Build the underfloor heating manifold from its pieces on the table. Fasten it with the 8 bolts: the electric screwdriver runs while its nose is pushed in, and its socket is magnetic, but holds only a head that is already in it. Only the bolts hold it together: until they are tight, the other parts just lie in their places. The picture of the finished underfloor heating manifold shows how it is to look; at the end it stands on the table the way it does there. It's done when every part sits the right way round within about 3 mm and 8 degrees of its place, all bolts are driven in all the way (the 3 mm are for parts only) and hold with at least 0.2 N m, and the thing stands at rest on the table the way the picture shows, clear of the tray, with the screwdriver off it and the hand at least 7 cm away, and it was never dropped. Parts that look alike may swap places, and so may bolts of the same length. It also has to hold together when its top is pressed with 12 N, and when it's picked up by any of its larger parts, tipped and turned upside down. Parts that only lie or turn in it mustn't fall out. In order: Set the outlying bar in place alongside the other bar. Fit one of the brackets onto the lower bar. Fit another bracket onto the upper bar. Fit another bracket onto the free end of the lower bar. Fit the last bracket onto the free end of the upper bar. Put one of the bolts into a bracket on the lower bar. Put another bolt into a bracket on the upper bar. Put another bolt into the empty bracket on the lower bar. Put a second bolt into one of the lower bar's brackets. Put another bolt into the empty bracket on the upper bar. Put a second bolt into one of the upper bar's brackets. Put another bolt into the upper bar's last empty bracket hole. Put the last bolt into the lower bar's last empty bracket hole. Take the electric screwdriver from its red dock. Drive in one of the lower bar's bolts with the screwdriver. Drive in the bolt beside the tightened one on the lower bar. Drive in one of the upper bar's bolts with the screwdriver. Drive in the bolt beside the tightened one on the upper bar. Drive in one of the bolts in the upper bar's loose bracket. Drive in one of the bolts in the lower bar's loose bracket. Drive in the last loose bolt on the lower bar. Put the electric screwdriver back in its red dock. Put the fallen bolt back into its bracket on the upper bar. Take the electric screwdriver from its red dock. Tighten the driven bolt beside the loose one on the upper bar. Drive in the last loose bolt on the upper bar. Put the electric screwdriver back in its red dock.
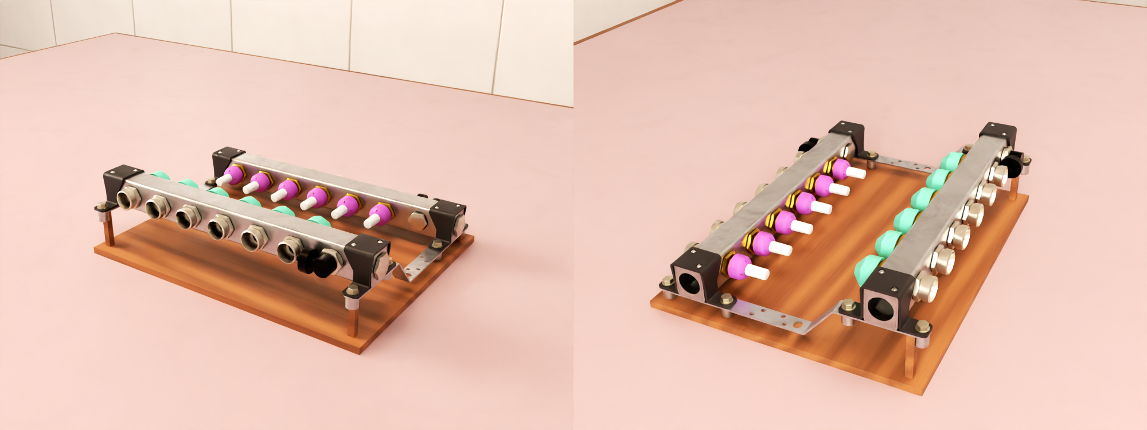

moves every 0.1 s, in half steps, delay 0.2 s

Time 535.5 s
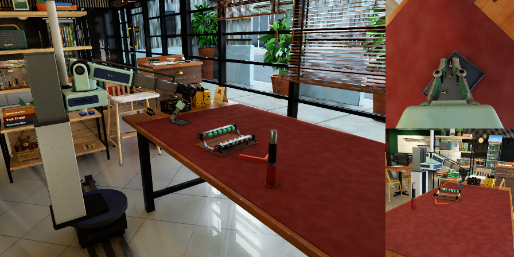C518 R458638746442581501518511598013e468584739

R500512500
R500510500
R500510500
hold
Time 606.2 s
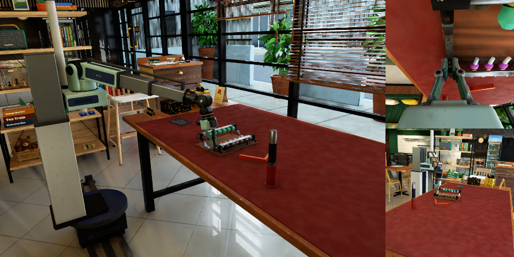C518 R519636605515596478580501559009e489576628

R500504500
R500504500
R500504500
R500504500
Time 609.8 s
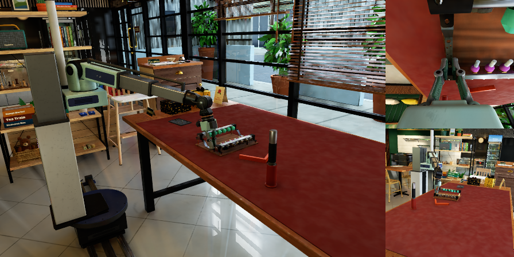C518 R519638605515596478580501559009e489578628

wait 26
R500500500500500500504
hold
hold
hold
hold
hold
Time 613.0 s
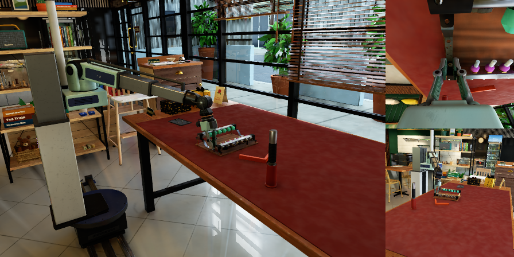C518 R519638605515596478580501559013e489578628

hold
hold
hold
hold
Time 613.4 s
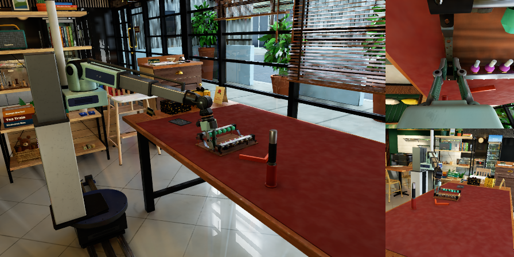C518 R519638605515596478580501559013e489578628

hold
hold
hold
hold
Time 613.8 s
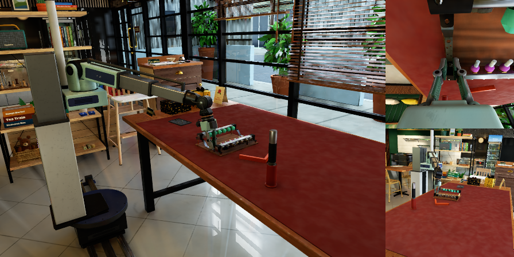C518 R519638605515596478580501559013e489578628

hold
hold
hold
hold
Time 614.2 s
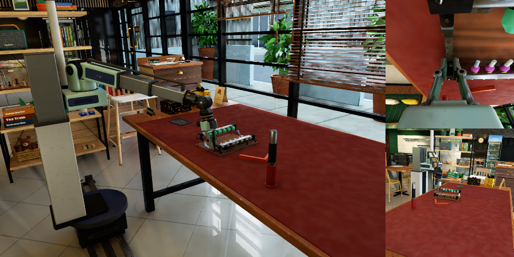C518 R519638605515596478580501559013e489578628

hold
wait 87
R500494500
R498486502
R498470504
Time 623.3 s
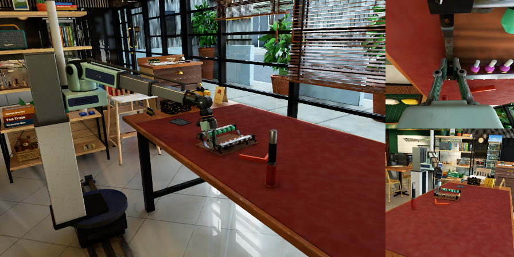C518 R519638605515596478580501559013e489578628

R496454506500500500504
R493438520500498502500
R486426535498494504500
R477426565495486508500
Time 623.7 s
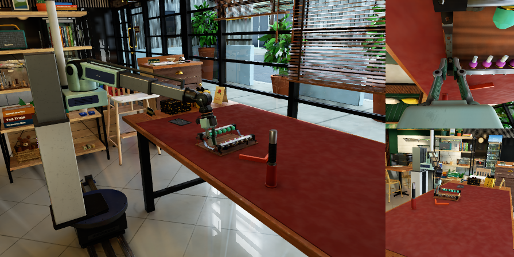C518 R519633606515596478580501559013e488575628

R468436592491478511500
R464450610489470517500
R462464616488464521500
R462476614488460525500
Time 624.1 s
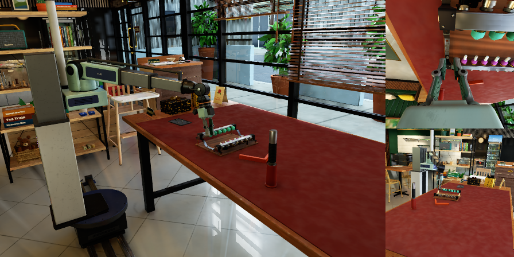C518 R515622616513596476575506566017e486565637

R462484612488458525500
R464490612488458525500
R464492612490458527500
R466494614490458527500
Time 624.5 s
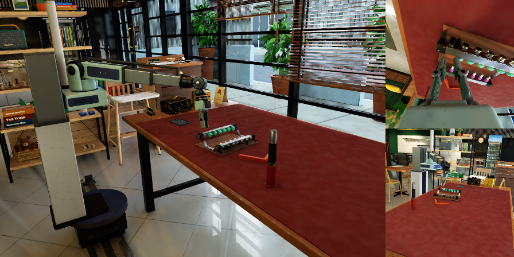C518 R509618634506596472558520579017e483560655

R466496614492458530500
R466498614492458530500
R466500614494458530500
R464500612494458530500
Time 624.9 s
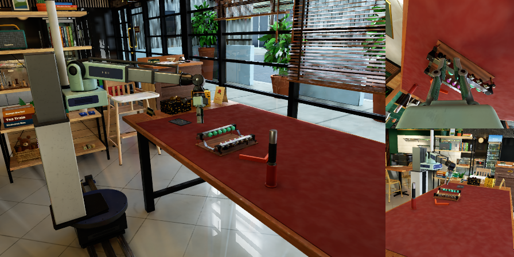C518 R504617652499594467535531588017e481560673

R464500612496460530500
R464500612496460530500
R464500614498460532500
R464502614498460532500
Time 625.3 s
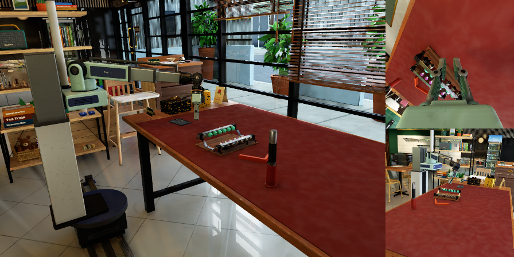C518 R498617672491592462505539592017e479561695

R464502612498460532500
R464504612500460532500
R464504612500462534500
R464506614502462534500
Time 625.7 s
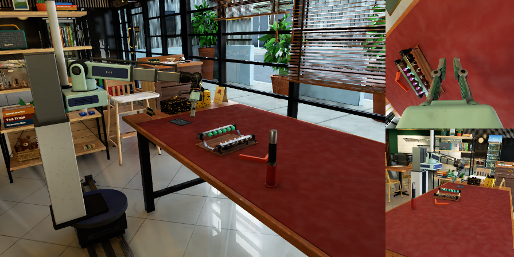C518 R493617688485590458481539590017e477562708

R464506614502462534500
R464508614504462534500
R464508612504462534500
R464512612503464536500
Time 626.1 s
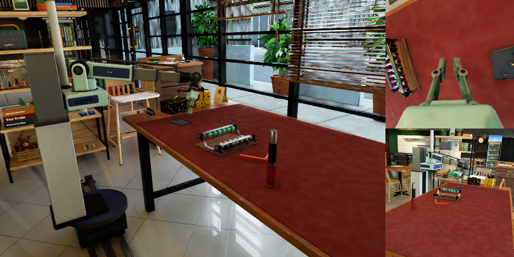C518 R487618706478586454456533584017e476564725

R466514612505464536500
R464520612505466536500
R464526612507466537500
R464536612508468535500
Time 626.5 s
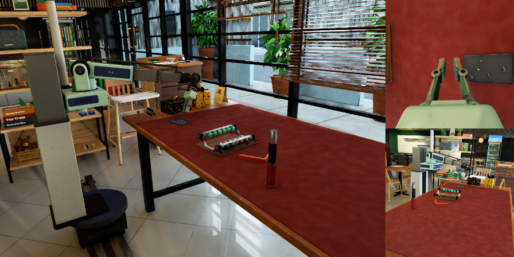C518 R482620724471582451435521573017e475568742

R464546610506472530500
R469558594504480522500
R477564573503486514500
R485562545503492508500
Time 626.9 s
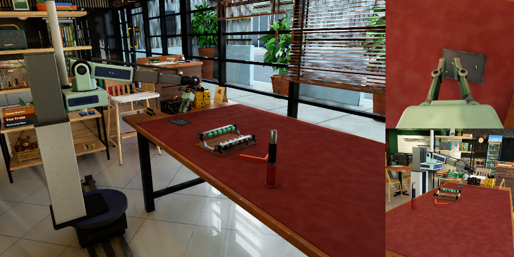C518 R476625741465578447421506561017e474575759

R490556525
R495540512502500502500
R498524504
hold
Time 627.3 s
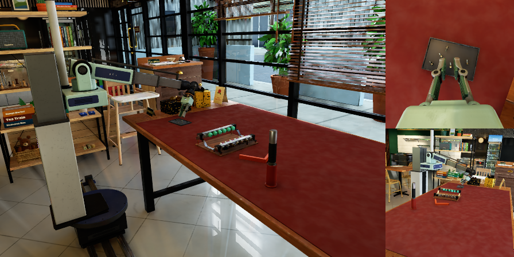C518 R474636749464577447418501557017e473585769

R500504500
hold
hold
hold
hold
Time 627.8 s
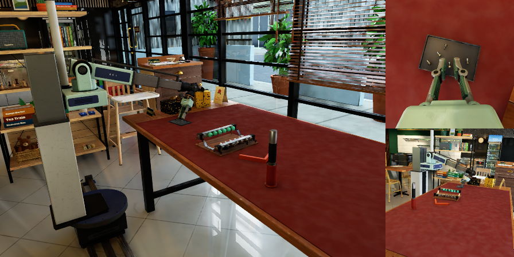C518 R474637749463577447418500557017e473587769

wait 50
R502502500
R502508500
R502512500500498500500
R500514500
R500512500
R500512500
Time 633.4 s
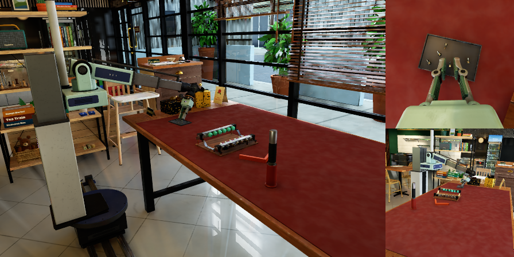C518 R474638749464577447418500557017e473587769

R500510500
R500510500
hold
R500506500
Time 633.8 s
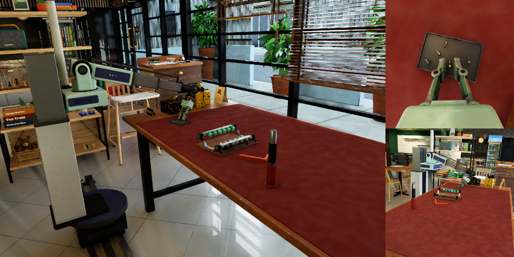C518 R474640749464577447418500557017e473589769

hold
R500502500500500500483
R500502500
hold
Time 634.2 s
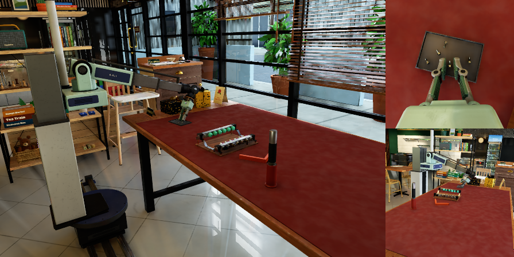C518 R474641749464577447418500557017e473590769

hold
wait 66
R500500500
R500488500
R500472498
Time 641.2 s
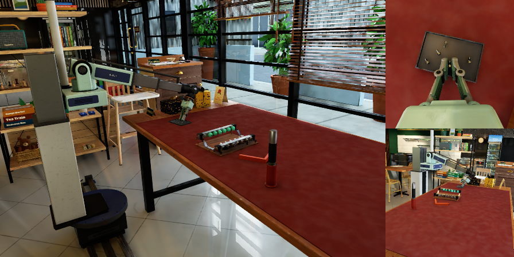C518 R474641749464577447418500557009e473590769

R503452492
R508438478502500500500
R515430455506500500500
R523426431510498499500
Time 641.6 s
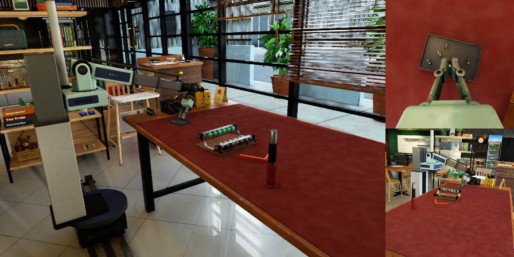C518 R474636749464577447418500557009e473587768

R533430406518496499500
R538436388524492498500
R541446375530490498500
R543454369532488496500
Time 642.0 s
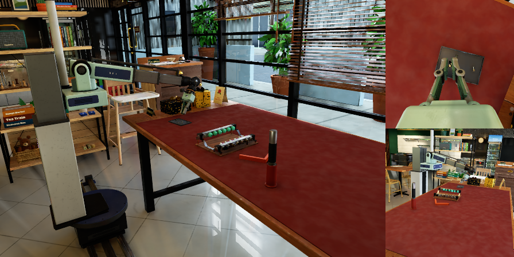C518 R479624735465581453417496555009e476573753

R543462367534488494500
R544470365534488494500
R544476363536488495500
R546482363536488495500
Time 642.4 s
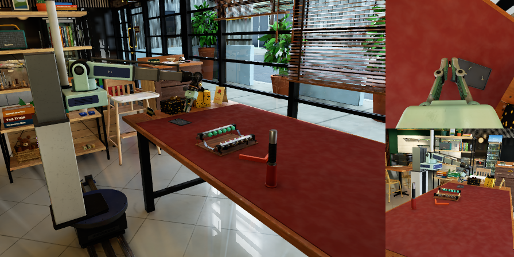C518 R485618717468588465414488549009e478565735

R546488361537488493500
R548490361535486492500
R548494361535486490500
R548496361535486490500
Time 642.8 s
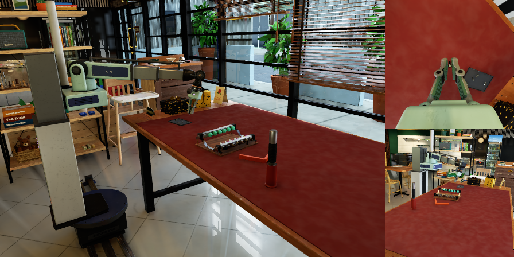C518 R492615695472594482410482541009e483559708

R548498363535488488500
R548500361535488488500
R548502361535486488500
R548502361535486488500
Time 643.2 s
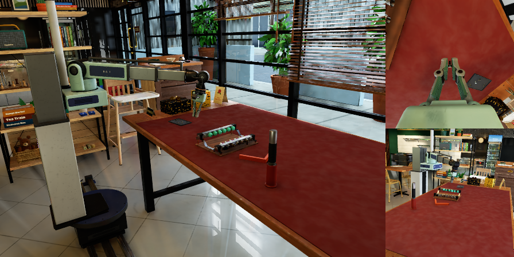C518 R500614671479598501406479529009e488557674

R548504361533486486500
R548504361533488486500
R548506361533488484500
R548506359533488484500
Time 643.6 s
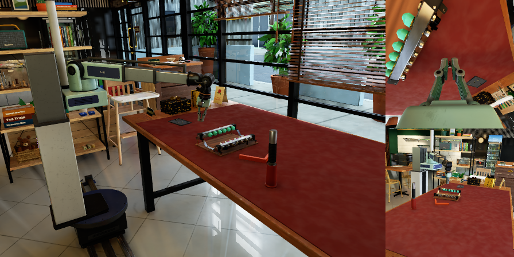C518 R507615651483597516404480519009e493557653

R548508361533486484500
R548510361533486484500
R548512361533488484500
R546514359533488482500
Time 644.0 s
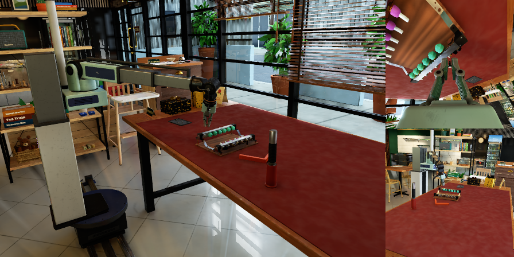C518 R514616629489594533401486509009e498560625

R546516361531490482500
R546522365529490482500
R543532371525492486500
R540544383519494489500
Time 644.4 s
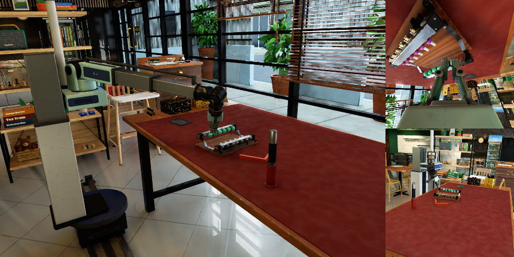C518 R522618607495587549400494500009e504565596

R532558410513496493500
R522566441508498495500
R512564471
R505558490
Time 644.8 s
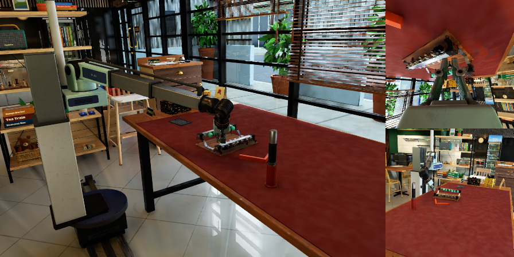C518 R528625590498582558400500496009e509574573

R502548502
R502538506
R502524506
hold
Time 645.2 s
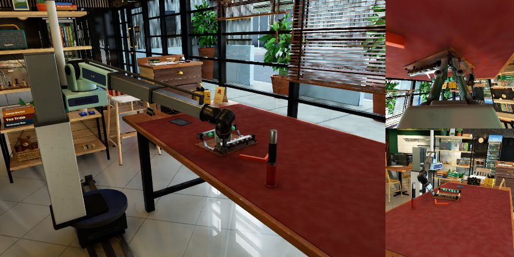C518 R529634588498581559400501496009e510583569

hold
hold
hold
hold
hold
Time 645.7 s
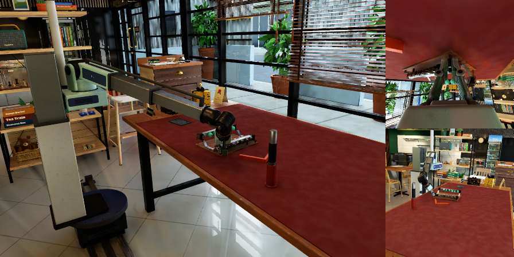C518 R529637589499581558400501496009e511586570

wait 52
R498502500
R498502502498500498500
R498504502
hold
R500504500
R500504500
R500504500
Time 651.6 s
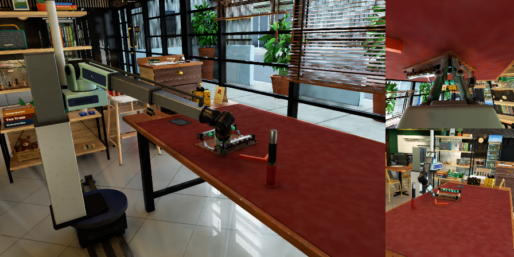C518 R529637589499582558400502496009e510586570

R500504500
R500506500
hold
R500506500
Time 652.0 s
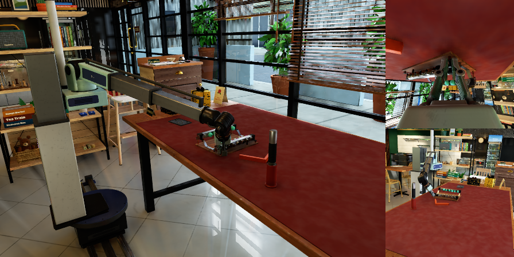C518 R529638589499582558400502496009e510586570

hold
R500504500
hold
hold
